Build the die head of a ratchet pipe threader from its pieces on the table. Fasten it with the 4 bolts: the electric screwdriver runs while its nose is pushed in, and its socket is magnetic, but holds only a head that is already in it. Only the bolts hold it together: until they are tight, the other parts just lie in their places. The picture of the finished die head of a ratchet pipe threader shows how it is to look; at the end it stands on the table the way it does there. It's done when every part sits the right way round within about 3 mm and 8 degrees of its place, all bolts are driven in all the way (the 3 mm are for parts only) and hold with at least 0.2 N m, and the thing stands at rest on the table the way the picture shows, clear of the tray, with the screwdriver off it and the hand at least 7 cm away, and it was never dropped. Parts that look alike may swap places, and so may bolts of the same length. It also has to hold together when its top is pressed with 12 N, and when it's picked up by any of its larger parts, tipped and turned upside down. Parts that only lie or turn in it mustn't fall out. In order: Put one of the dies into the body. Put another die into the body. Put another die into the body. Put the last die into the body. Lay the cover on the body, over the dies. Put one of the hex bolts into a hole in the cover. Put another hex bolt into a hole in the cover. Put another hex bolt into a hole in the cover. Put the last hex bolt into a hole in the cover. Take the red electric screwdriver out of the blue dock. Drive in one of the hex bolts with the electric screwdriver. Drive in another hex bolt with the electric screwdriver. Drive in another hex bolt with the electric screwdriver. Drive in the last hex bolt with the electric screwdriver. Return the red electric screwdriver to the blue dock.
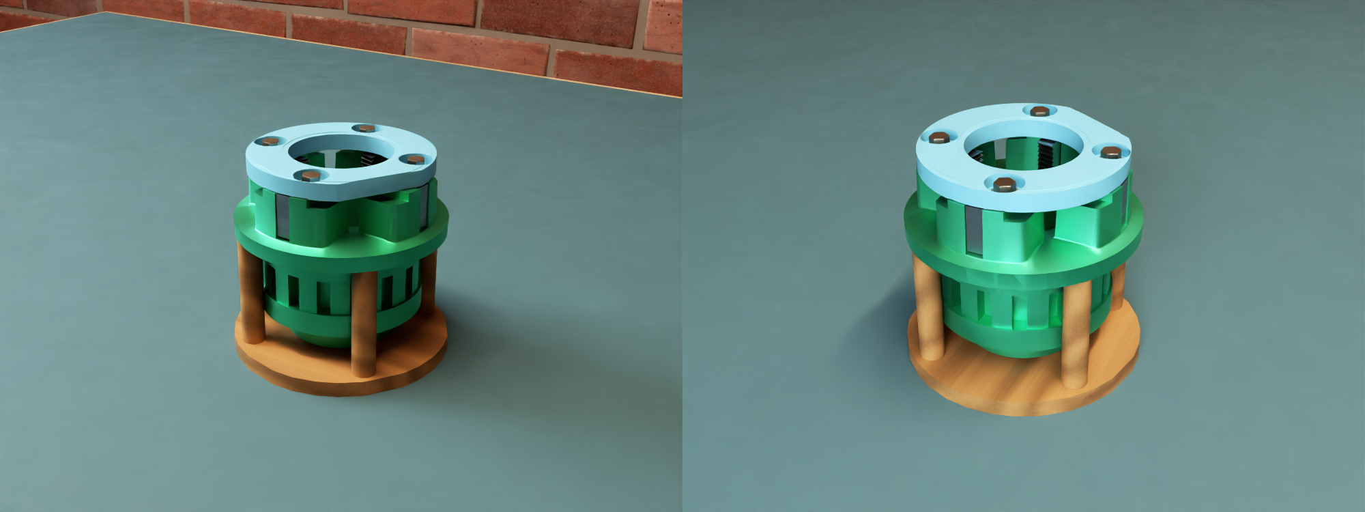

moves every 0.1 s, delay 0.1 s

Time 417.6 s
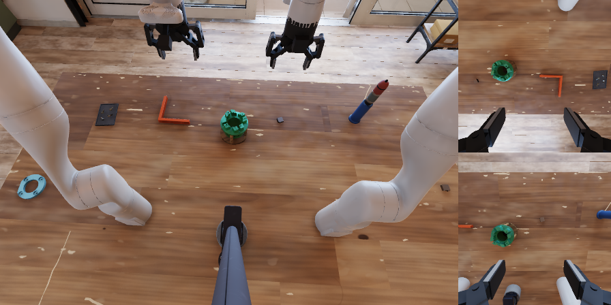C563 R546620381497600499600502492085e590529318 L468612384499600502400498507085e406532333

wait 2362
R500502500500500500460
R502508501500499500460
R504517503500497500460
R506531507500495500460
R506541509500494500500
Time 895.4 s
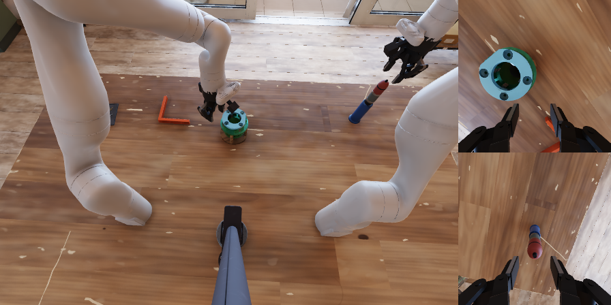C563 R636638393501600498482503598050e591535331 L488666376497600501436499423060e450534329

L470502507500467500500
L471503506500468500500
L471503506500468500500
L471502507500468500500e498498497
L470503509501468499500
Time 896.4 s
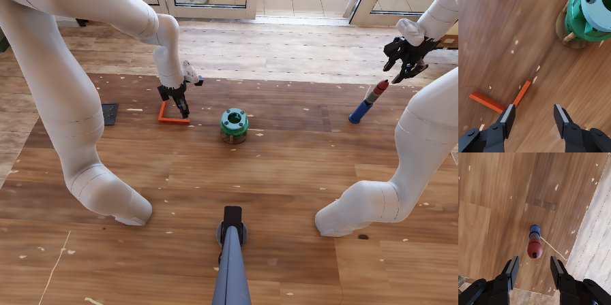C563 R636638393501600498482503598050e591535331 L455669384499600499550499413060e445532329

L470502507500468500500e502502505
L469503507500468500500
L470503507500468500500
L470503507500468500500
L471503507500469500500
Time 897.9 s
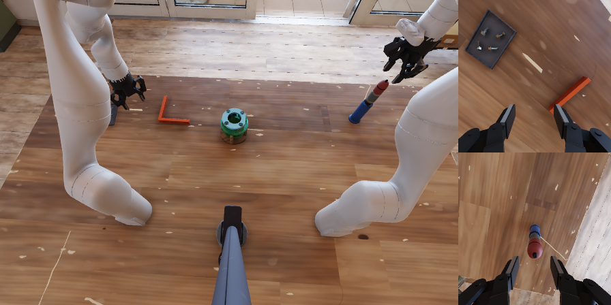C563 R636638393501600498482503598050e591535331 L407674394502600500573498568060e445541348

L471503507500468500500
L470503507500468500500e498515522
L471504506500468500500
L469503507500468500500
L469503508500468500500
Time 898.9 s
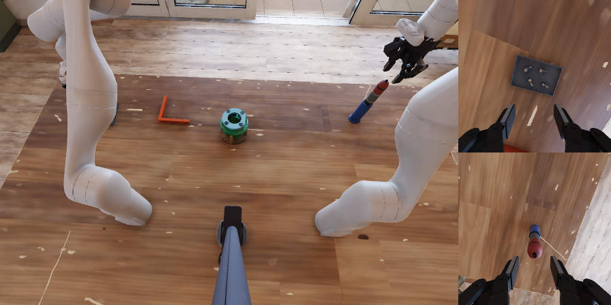C563 R636638393501600498482503598050e591535331 L377678402500600502466498594060e439558371

L493514502500492500500
L498510501
L500505499
hold
L500500500
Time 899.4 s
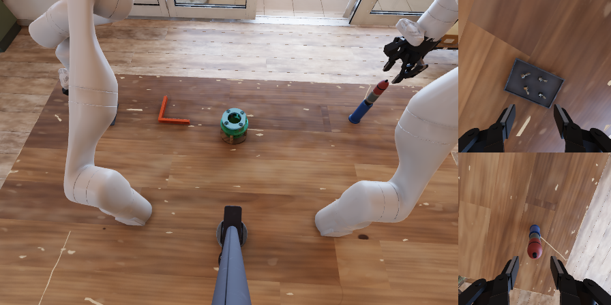C563 R636638393501600498482503598050e591535331 L375684402500600502456498590060e436563376

hold
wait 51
L500500500500499500460
L499502498501498499460
L498504496501496499460
L495507492502493498462
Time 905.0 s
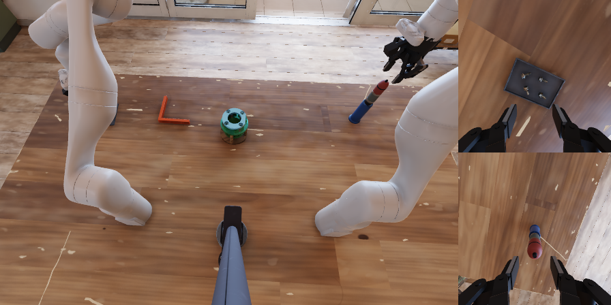C563 R636638393501600498482503598050e591535331 L374684402501600503455498589046e436563376

L495510490503490496500
L492511487503488496500
L495510487503489496500
L495508489502491497500
L496505493502493497500
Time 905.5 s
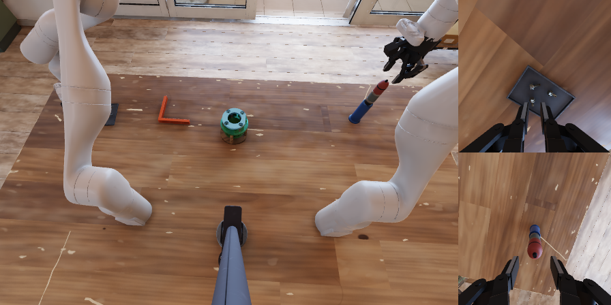C563 R636638393501600498482503598050e591535331 L372689396506600508439497579019e429563377

L499502497
hold
hold
hold
L500500500
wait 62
L500501500
L501504500
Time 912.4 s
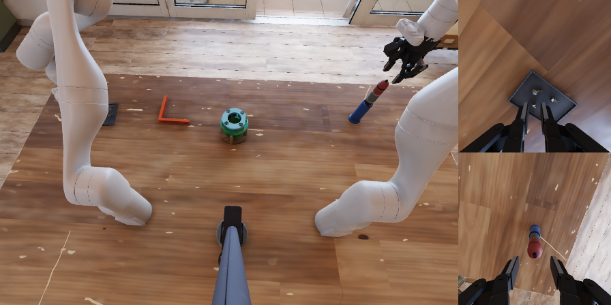C563 R636638393501600498482503598050e591535331 L371690395508599509436498577019e426563377

L501508499
L501510500
L500509500e501508506
L501507500
L501505500
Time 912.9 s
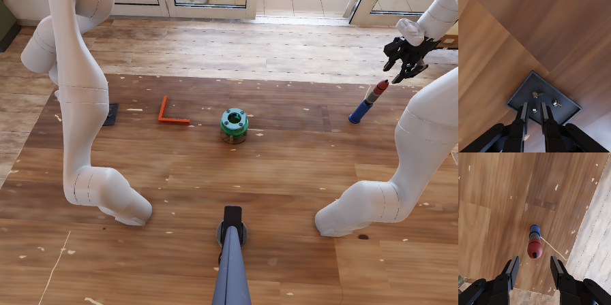C563 R636638393501600498482503598050e591535331 L371694395508599509436498577019e425565379

L501504501
L500503500
hold
hold
L500500500500500500481
hold
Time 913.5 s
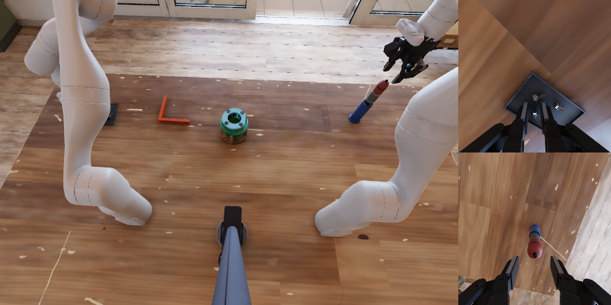C563 R636638393501600498482503598050e591535331 L372696395508599509436498577019e425567380

hold
hold
hold
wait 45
L500495499
L501489499
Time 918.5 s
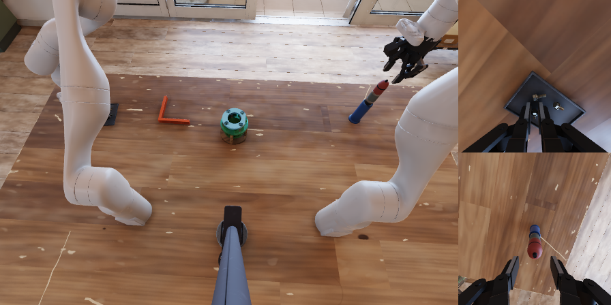C563 R636638393501600498482503598050e591535331 L372696395508599509436498577011e425567380

L504480500500503500500
L510476500499508498500
L519476500499516497500
L526480499500524495500
L532481499501529494500
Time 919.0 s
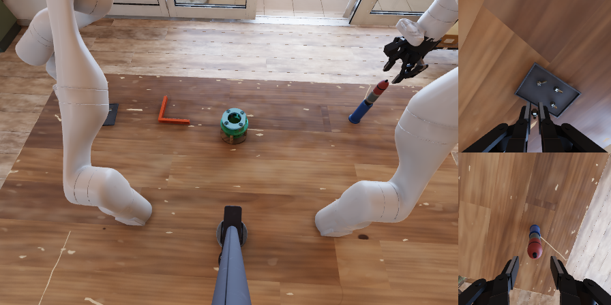C563 R636638393501600498482503598050e591535331 L376686395511599508445499584011e428560374

L534482498501531493500
L537483497502531492500
L537484496503531491500e501487486
L537483497504531491500
L537484497505531491500
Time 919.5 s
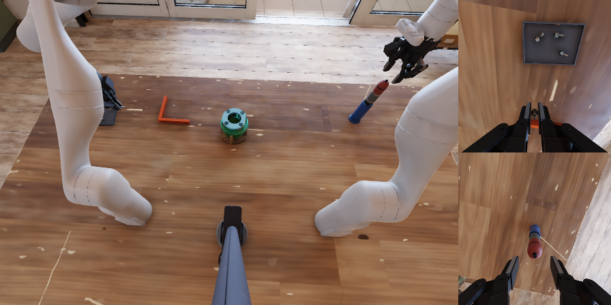C563 R636638393501600498482503598050e591535331 L394676393526597501499499600011e429550365

L536487497506530491500
L536490496507530490500
L536492496507530489500
L536494496508530489500
L536496496509529488500
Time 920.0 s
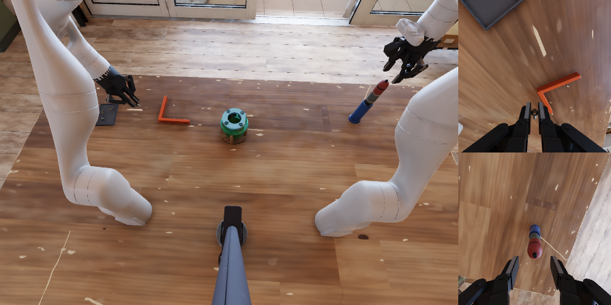C563 R636638393501600498482503598050e591535331 L413670391540591492552484584011e427545359

L537495496510528488500
L537495497511527487500e497499499
L537496498512527487500
L535497498513526487500
L533496498513525487500
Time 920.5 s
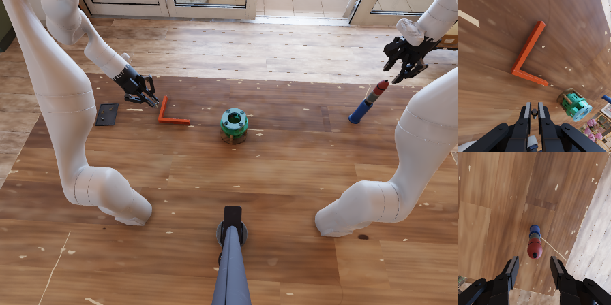C563 R636638393501600498482503598050e591535331 L432668389553583484580457542011e425544358

L533496498513524487500
L534497497514524486500
L535498497515524486500
L534498497515523486500
L534497498516522485500
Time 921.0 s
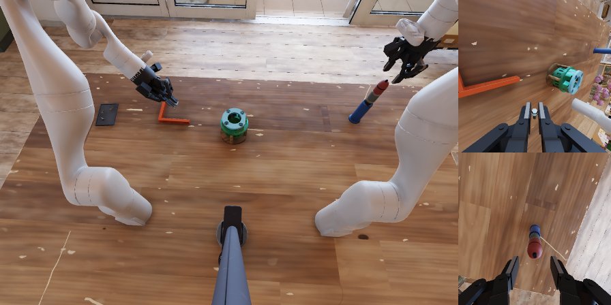C563 R636638393501600498482503598050e591535331 L451667388563574476574434491011e422545360

L534497498516521484500e480506506
L534497498517520484500e472507507
L534497497517520484500e468509507
L534496497518519484500e465512508
L535496497519519483500e462517511
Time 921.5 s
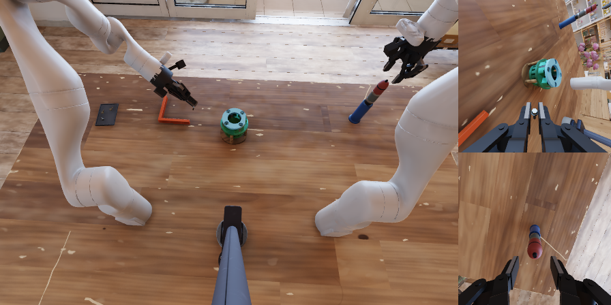C563 R636638393501600498482503598050e591535331 L469665387572563470541427445011e412549364

L536495497520518482500e460523513
L536495497521518482500e460528516
L535495497521517482500e463533518
L535495498522516481500e470537520
L535496499522514481500
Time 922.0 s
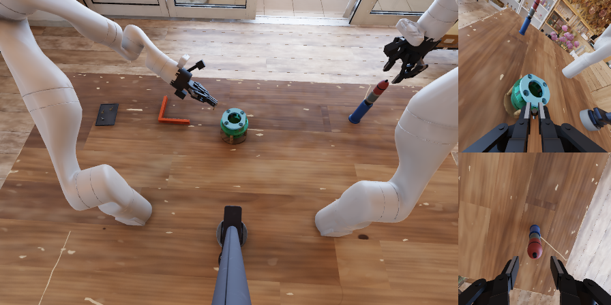C563 R636638393501600498482503598050e591535331 L489663386578551464495448415011e393562372

L535497498522513481500
L534499498520512483500
L529503498518510485500
L524507497514508488500
L517512497508504493500
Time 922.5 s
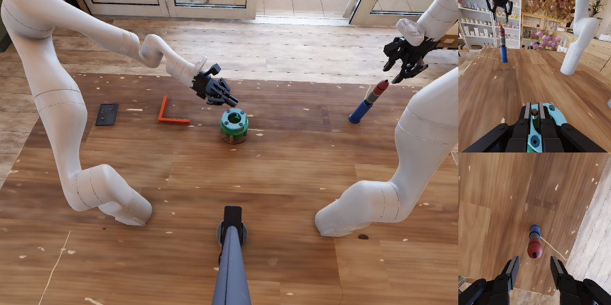C563 R636638393501600498482503598050e591535331 L507661385584539461462490408011e388580382

L511514497503501497500
L505513498501500499500
L502509498
hold
hold
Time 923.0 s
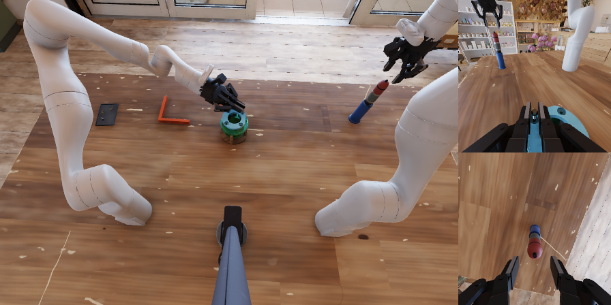C563 R636638393501600498482503598050e591535331 L513667383585535461458500409011e388590387

hold
hold
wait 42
L501501500
hold
L500502501
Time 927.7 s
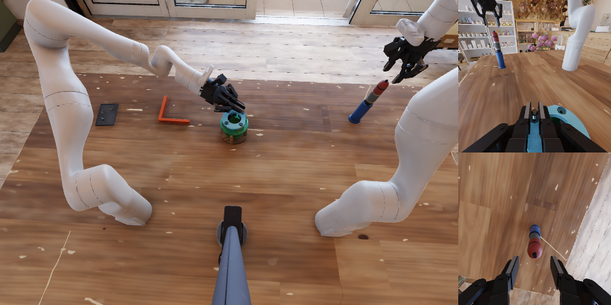C563 R636638393501600498482503598050e591535331 L513668383585536461458500409011e388590387

L500502501
L500503500
L500502500
L500503500
L500503500
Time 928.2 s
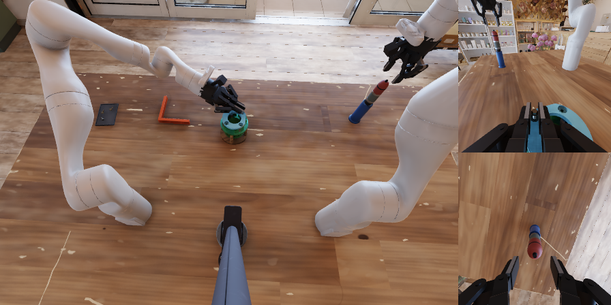C563 R636638393501600498482503598050e591535331 L513669383585536461458500409011e388591388

hold
hold
hold
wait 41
L500502500
L499503500
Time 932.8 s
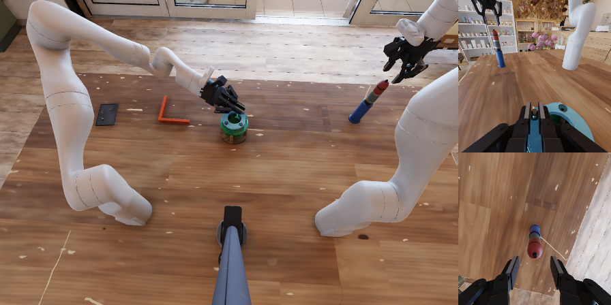C563 R636638393501600498482503598050e591535331 L513669383585536461458500409011e388591388

L499503500
L500501500500500500514
L500500500500500500506
hold
hold
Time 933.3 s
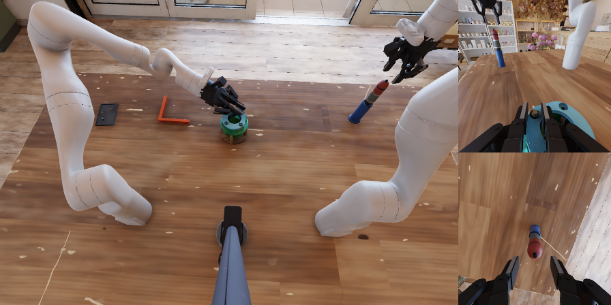C563 R636638393501600498482503598050e591535331 L513670383585535461458500409026e388592388

hold
hold
hold
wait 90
L500499501
L499496501
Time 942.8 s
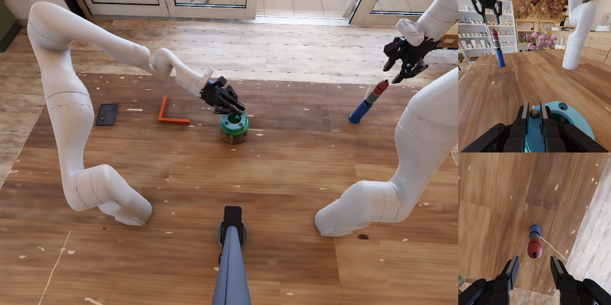C563 R636638393501600498482503598050e591535331 L513670383585536461458500409017e388592388

L495491502
L489485504
L483482507499500501504
L477484509496498504500
L472489509491495507500
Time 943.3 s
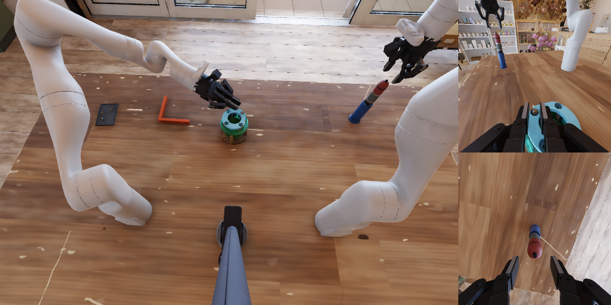C563 R636638393501600498482503598050e591535331 L507664386585536461459498409017e386587385

L470496507485492511500
L470501504480490515497
L471504503478488517500
L471506505478486518500
L471507505478485517500
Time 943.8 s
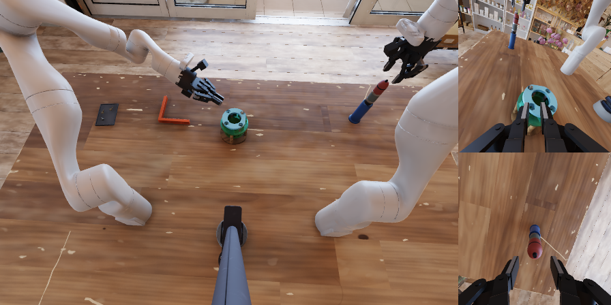C563 R636638393501600498482503598050e591535331 L491663389581545464481461410018e385573377

L471506504479484517500
L471507502479484517500
L471506501479484517500
L471506502479482517500
L471505503480481516500
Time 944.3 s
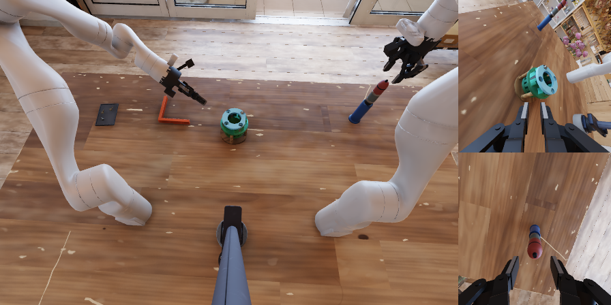C563 R636638393501600498482503598050e591535331 L475667390576556468524430433018e390561370

L471506503481481516500
L470506504482480516500
L471505504482480516500
L471506503482479515500
L471506503483478515500
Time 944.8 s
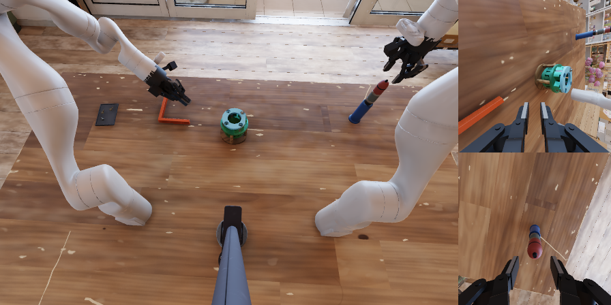C563 R636638393501600498482503598050e591535331 L459670392569567473563426476018e396553364

L470506502483477514500
L469505503484477514500
L469505504484476514500
L472504504485476514500
L471506503486475513500
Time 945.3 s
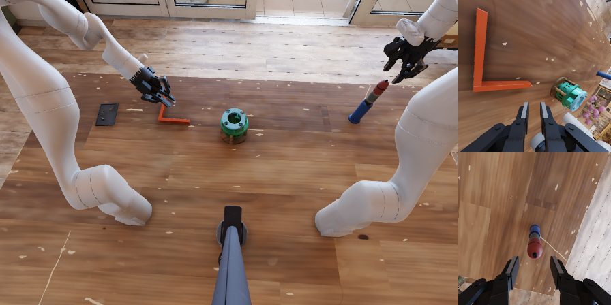C563 R636638393501600498482503598050e591535331 L442672393561577480579445529018e402548360

L471506503487475513500
L470506504487474512500
L471505504488474512500
L470506504488473512500
L470505504489472511500
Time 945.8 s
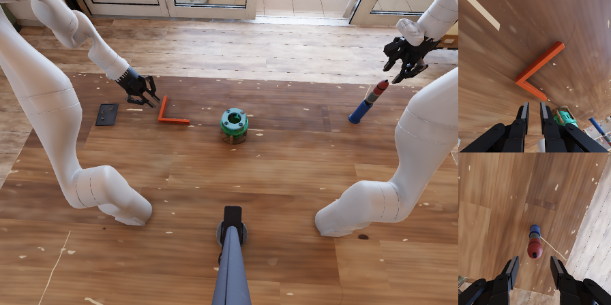C563 R636638393501600498482503598050e591535331 L427675395550586488562474574018e407546358

L470506505490472511500
L470506504491472511500
L471507504491472510500
L469506503492471509500
L470505503493470509500
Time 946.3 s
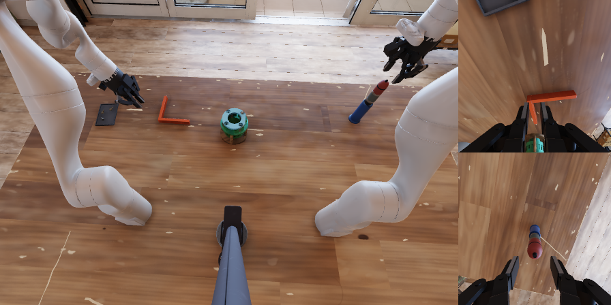C563 R636638393501600498482503598050e591535331 L411678397538592496518498598018e412545359

L470505502493470509500e513502504
L470505503494470509500
L470505503495470508500
L471504503496470507500
L470505503497470507500
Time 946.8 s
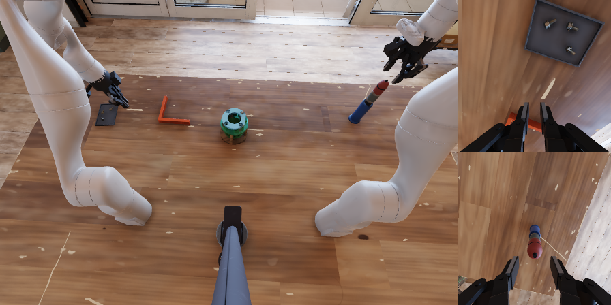C563 R636638393501600498482503598050e591535331 L395680399524597503462507592018e416547361

L471506503498469507500
L471506503499469507500
L471505503499469506500
L471505503500470505500
L474507503501474504500
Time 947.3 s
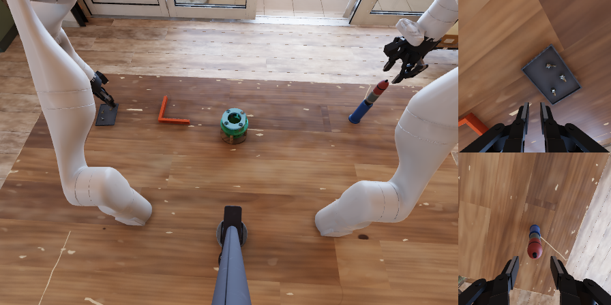C563 R636638393501600498482503598050e591535331 L380683401509599509417502556018e420549364

L480512502501480503500
L487514502501486503500
L494513502500493502500
L498508502
L500504501500500500500
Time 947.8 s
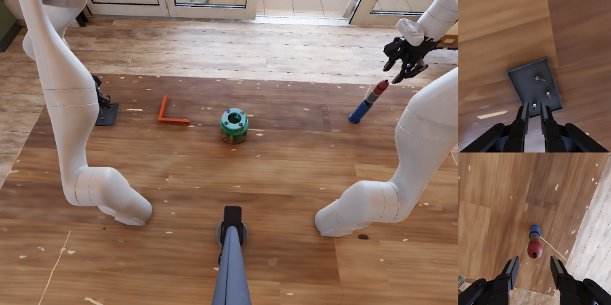C563 R636638393501600498482503598050e591535331 L372689403501599512405498531018e420554370

hold
hold
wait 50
L500501500
L500504501
L501508501
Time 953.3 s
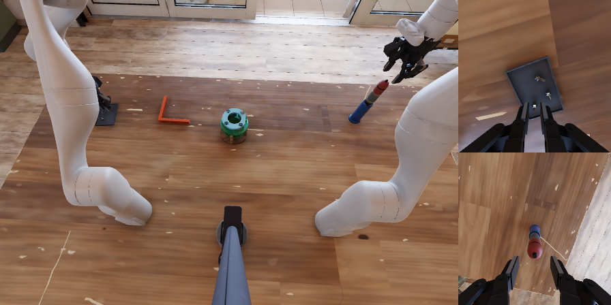C563 R636638393501600498482503598050e591535331 L372690403501599512405498531018e420555370

L501511502
L501511501
L500509501
L500506501
L500504501
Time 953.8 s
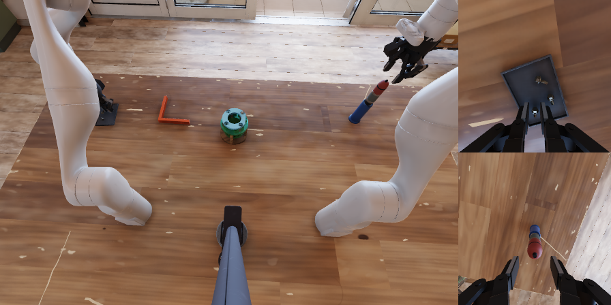C563 R636638393501600498482503598050e591535331 L373695403502599512405498531018e419558373

L500503501
hold
hold
L500500500500500500482
hold
hold
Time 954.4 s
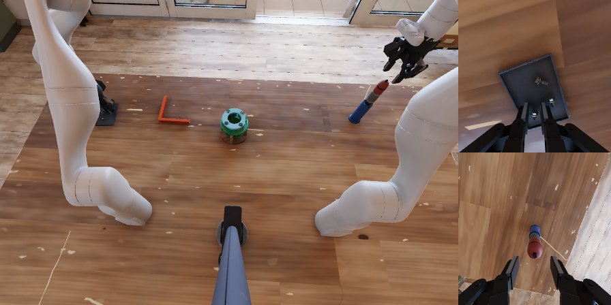C563 R636638393501600498482503598050e591535331 L373696404501599512405498531018e418559374

hold
hold
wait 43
L500498500
L500494500
L501487500500501500500
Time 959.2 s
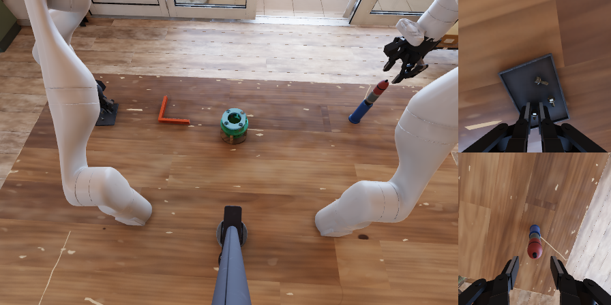C563 R636638393501600498482503598050e591535331 L373696404502599512405498531011e418558374

L504481499500504499500
L510478498500509498500
L518481495500517497500
L526485494500524496500
L530488492501528495500
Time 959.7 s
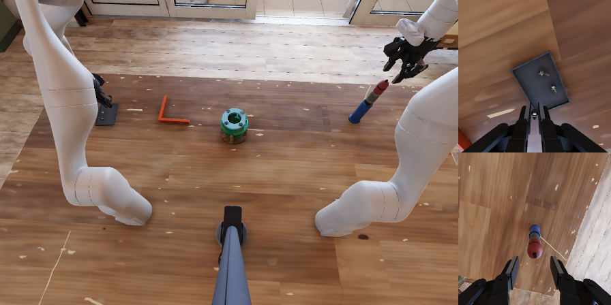C563 R636638393501600498482503598050e591535331 L377687403506599512410500544011e420552367

L531490492501530495500
L531491492502531494500
L532491492503531494500
L531491492505531493500
L532490492505531493500
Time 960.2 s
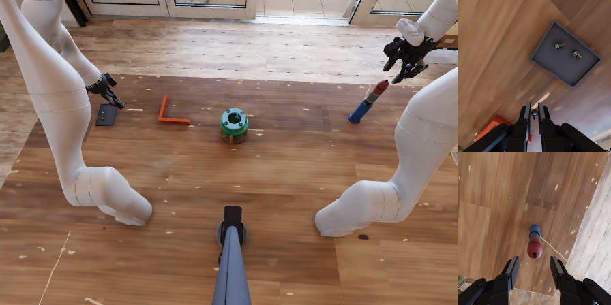C563 R636638393501600498482503598050e591535331 L393681398520598508447504585011e417545359

L532490491506530493500
L532490491507530492500
L532491492508530492500
L532491493509529492500
L532492493509529492500
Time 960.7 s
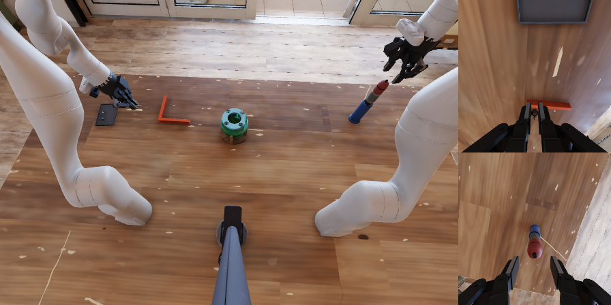C563 R636638393501600498482503598050e591535331 L410676393536593503502496600011e413541353

L531491493510528492500
L531490493510527491500
L530490493511526491500
L530490493512526491500e483498492
L530490493513526491500
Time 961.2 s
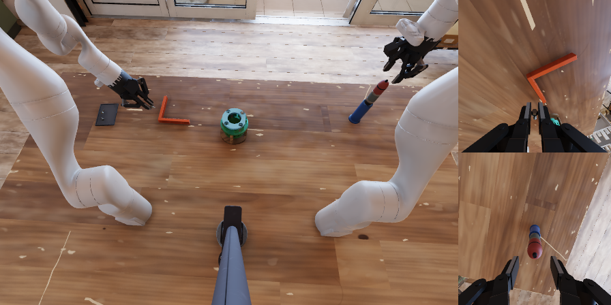C563 R636638393501600498482503598050e591535331 L426672389550587497549475584011e409539349

L530491493514525490500e477500492
L531491492514525490500e473502493
L530491492515525490500e470504494
L530491493515524490500
L530491493516523489500e481506500
